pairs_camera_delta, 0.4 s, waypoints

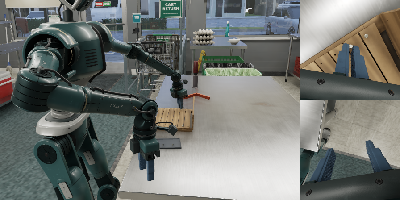R -11 221 857, 3 95 32, 38 29 -88, 56. L 195 40 1734, 19 89 42, 58 24 -78, 6. Base. Camera 631, -2 -95 -32

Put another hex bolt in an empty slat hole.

R: position x=+0 y=+0 z=+0 rotation rx=-0.1 ry=+0.1 rz=-0.1 | L: position x=+1 y=+2 z=+3 rotation rx=+0.0 ry=+0.0 rz=+0.1 grip=-6 | base forward=+0 left=+0 turn_left=+0.0
